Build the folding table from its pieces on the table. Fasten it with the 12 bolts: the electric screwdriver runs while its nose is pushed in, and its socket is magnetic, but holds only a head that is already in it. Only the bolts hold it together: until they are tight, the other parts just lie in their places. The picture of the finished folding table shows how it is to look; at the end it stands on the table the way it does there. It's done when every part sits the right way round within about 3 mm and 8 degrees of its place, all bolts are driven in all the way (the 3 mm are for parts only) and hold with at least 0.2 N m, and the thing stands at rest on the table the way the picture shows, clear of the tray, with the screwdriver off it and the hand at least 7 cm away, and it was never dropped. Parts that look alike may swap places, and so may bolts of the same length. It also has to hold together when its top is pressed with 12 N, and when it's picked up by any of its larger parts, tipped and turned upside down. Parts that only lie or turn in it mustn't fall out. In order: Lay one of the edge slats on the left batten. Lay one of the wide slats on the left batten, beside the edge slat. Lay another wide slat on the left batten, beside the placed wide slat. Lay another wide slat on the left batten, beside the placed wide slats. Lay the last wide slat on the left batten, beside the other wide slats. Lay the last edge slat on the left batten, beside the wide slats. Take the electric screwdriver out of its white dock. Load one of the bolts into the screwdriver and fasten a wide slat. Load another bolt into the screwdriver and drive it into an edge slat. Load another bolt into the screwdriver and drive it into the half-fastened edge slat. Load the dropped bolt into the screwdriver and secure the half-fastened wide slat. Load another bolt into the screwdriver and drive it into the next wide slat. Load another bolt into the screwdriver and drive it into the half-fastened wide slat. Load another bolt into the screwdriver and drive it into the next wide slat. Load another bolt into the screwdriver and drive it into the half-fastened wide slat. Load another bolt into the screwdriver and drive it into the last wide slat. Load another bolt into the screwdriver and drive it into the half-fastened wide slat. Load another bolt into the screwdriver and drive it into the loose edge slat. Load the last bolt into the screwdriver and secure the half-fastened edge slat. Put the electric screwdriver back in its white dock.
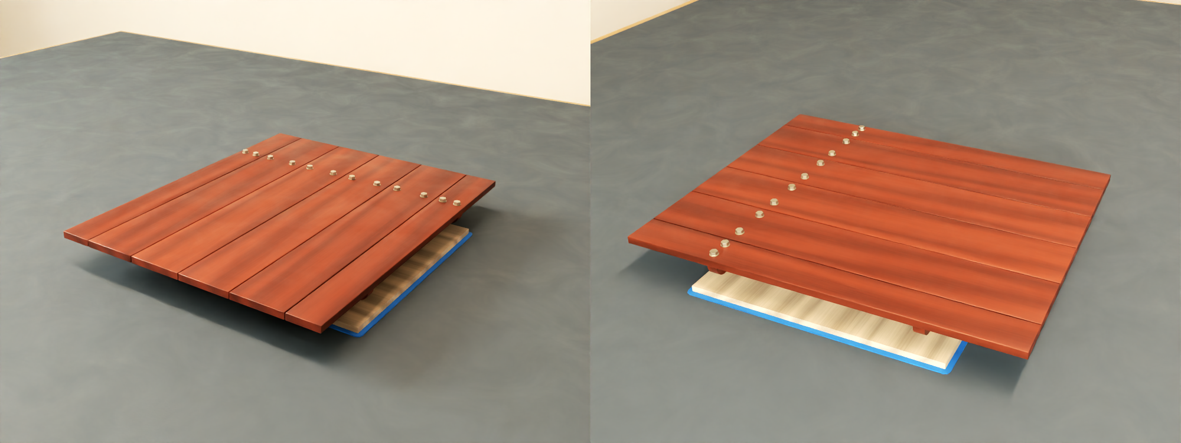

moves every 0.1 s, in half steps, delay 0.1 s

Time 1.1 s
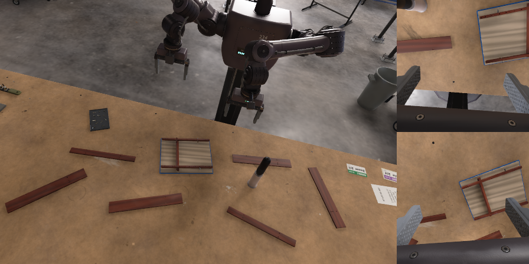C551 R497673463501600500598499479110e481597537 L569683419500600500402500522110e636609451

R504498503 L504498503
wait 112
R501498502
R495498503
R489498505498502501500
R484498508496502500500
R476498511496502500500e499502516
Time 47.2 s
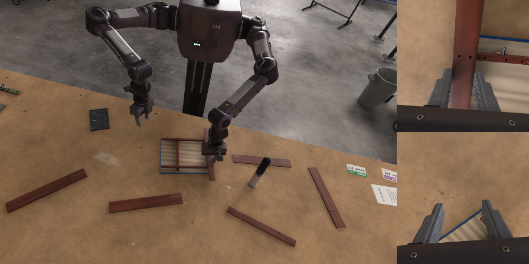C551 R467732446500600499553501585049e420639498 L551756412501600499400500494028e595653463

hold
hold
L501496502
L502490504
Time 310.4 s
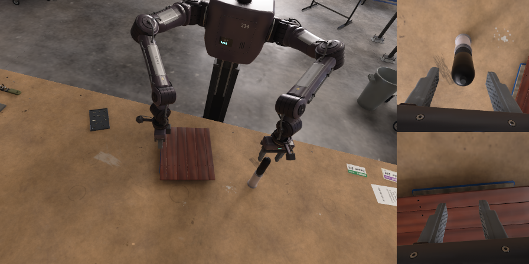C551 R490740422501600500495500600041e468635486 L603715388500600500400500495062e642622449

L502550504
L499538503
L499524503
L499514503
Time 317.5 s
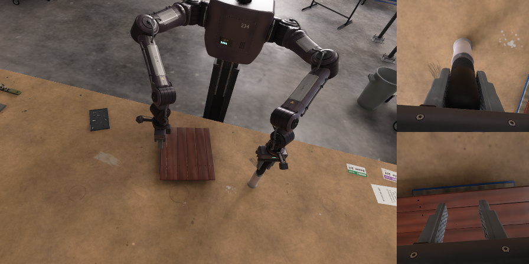C551 R490741423501600500494500600041e468635486 L602725388501600500400501495033e641628448

R535502541500490500540 L499446503
R549504557498486501540 L497426504
R557508564498482501540 L496414506
R559510565500482500540 L499410507
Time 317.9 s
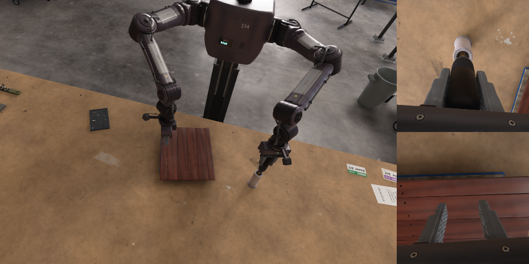C551 R500742434500600499483501599057e464635489 L602710388500600500400500495033e642621449

R558508563502484499540 L498410510e490454511
R551508558500484500534 L495420518e490446516
R535506541500488500500 L492444539
R518502525 L489468562
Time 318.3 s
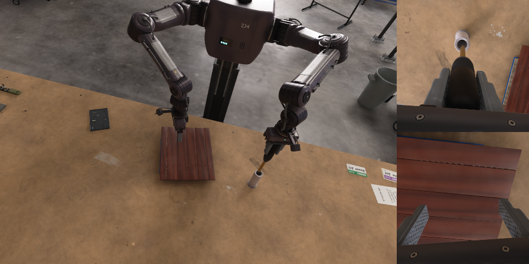C551 R510744445500600499473501596105e464636489 L601695391500600500400500495033e644611453

R508500512500498500500 L487490577e536490516
L485502576
L490504558e517492512
L496502535e504486509
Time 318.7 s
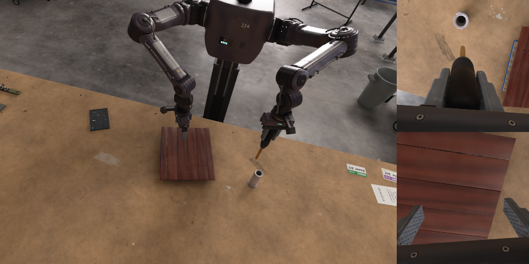C551 R512744447500600500472501596105e464636489 L598694407500600499400500495033e652609457

L497500517
hold
hold
R501498502
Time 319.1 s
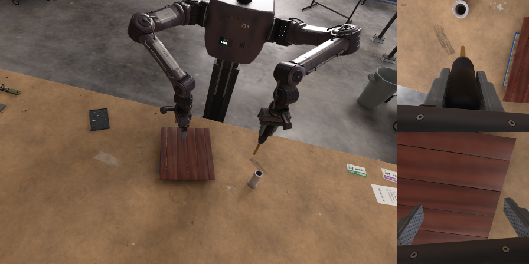C551 R512744447500600500472501596105e464636489 L598694409500600500400500495033e653608458

hold
B500499500
B500495500
B500487500
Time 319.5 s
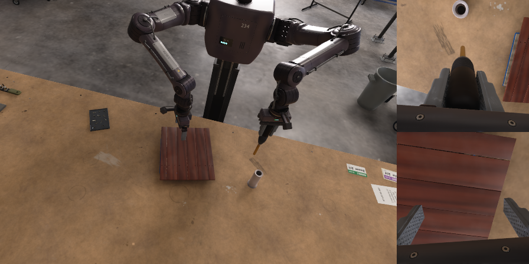C551 R512744447500600500472500596105e463636489 L598694409500600500400500495033e652608458

B500479500
B500471500
B500464500
B500457500
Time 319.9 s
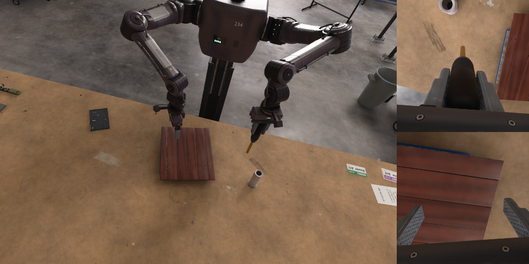C551 R497744450500600500472501596105e451636492 L583694413500600500400500495033e640607460

L500496504 B500452500
B500447500
B500443500
B500440501
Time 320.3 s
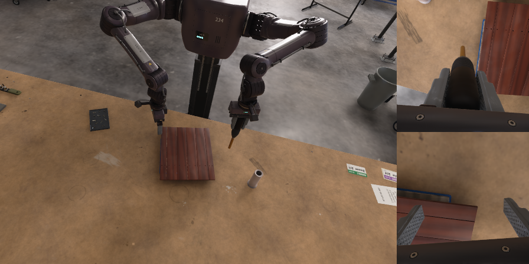C551 R473744455500600500472501596105e429636497 L560694418500600500400500495033e617608466

B500437500
B500435500
B500435500
B500436501
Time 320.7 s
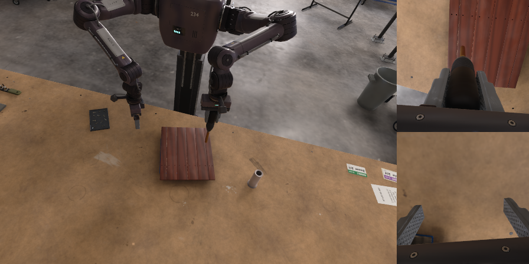C551 R448744461500600500471501596105e400636503 L535694424500600500400500495033e589608472

B500438500
B500440500
B500444500
B500449500
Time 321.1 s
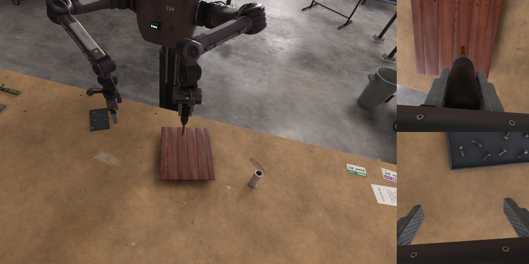C551 R422744467501600500471501596105e374636509 L508694430501600500400501495033e563608478

B500454500
B500459501
B500466501
B500474500
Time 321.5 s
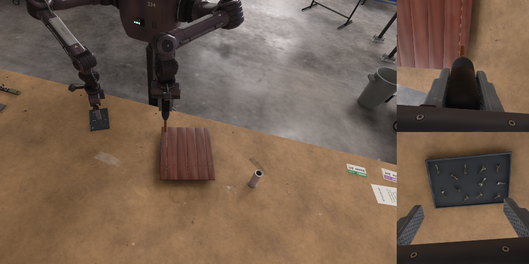C551 R404744471501600499471501596105e356636513 L490694434501600500400501495033e545608482

B500482500
B500489500
hold
hold
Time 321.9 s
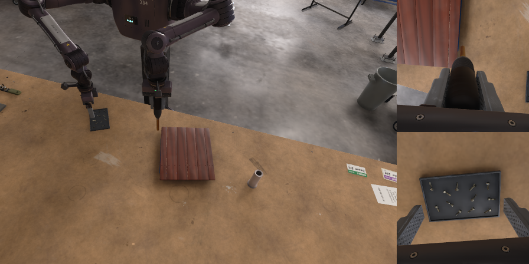C551 R399744472501600499471501596105e351636514 L485694435501600500400501495033e540608484

hold
hold
hold
hold
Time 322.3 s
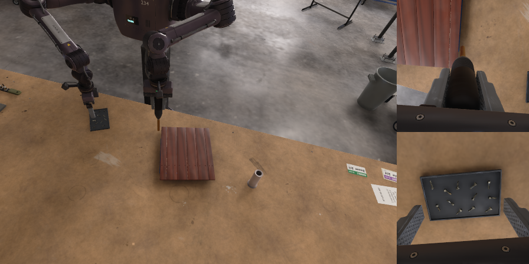C551 R399744472500600500471501596105e351636514 L486694435500600500400500495033e540608483

hold
hold
hold
hold
hold
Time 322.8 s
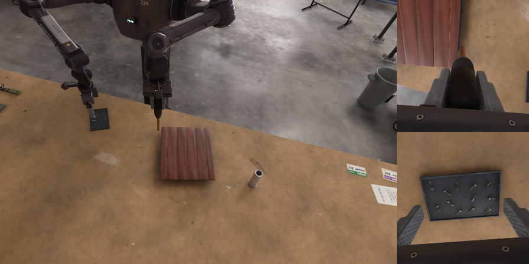C551 R399744472500600500471501596105e351636514 L485694435500600500400500495033e540608483

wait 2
R501494502 L502498499
R506478499 L508500485
R510468498 L517504466
R506480499 L526510443
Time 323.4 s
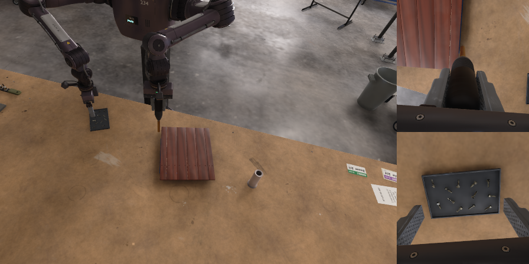C551 R400740471500600499471501596105e351634514 L488695429500600500400500495033e539608483

L531514435
L527510445
L518504467
L507498488
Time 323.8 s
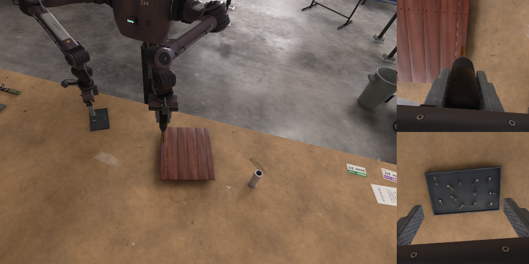C551 R400740471500600500471500596105e351634514 L493698418500600500400500495033e534611480

hold
hold
hold
hold
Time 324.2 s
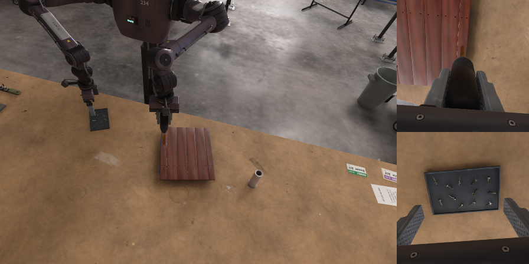C551 R400740471500600499471501596105e351634514 L493698418500600500400500495033e534611479

hold
L502496504
hold
hold
